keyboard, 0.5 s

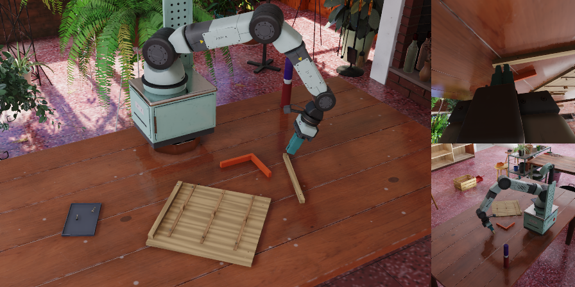R 285 1020 1574, -40 91 -4, 9 0 -100, 6. Camera 1068, 1 54 84, 100 -2 0

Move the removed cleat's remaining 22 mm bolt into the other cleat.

> d1 r5 s1 x6
